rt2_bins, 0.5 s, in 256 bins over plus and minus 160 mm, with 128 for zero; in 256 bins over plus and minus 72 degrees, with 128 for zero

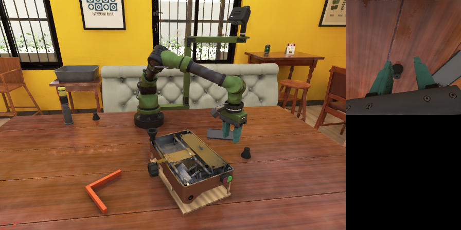R 385 325 108, -4 7 -100, -88 -48 1, 42. Camera 1075 -6 535, -90 12 -42, 13 99 1

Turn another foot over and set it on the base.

0 135 174 113 163 146 133 140
